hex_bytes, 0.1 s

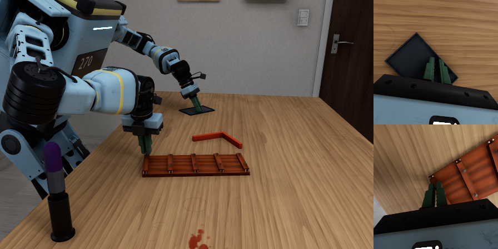R -121 388 897, 6 98 20, 97 0 -25, 6. L 64 413 1443, 45 88 -16, -34 0 -94, 9. Base. Camera 431, 0 32 95, 100 -1 0

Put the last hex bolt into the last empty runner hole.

80D801803800800800FFF800800800800800800E9C800800800
